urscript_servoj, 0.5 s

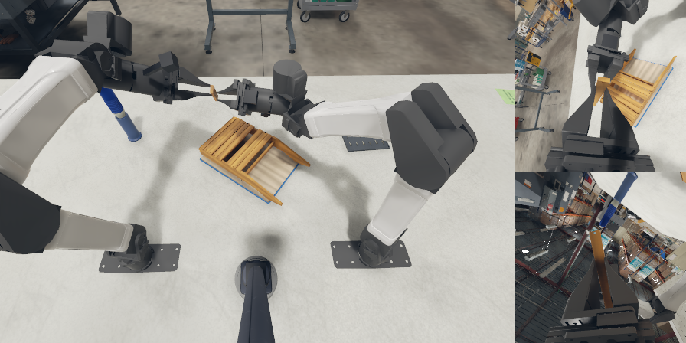R joints 39 9 119 -37 52 -44, 415 87 984, 23 97 -2, -71 16 -69, 15. L joints 9 -14 104 47 45 89, 347 104 1058, 37 -77 -52, -72 12 -69, 15. Camera -90 -1 1392, 55 -1 -84, -2 -100 0
servoj([0.6745, 0.1658, 2.0760, -0.6517, 0.9059, -0.7698]) # right
rq_move(204) # right
servoj([0.1496, -0.2364, 1.8165, 0.8203, 0.7864, 1.5515]) # left
rq_move(204) # left

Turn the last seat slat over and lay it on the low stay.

servoj([0.6743, 0.1657, 2.0761, -0.6518, 0.9043, -0.7699]) # right
rq_move(218) # right
servoj([0.1398, -0.2364, 1.8165, 0.8279, 0.7839, 1.5404]) # left
rq_move(153) # left
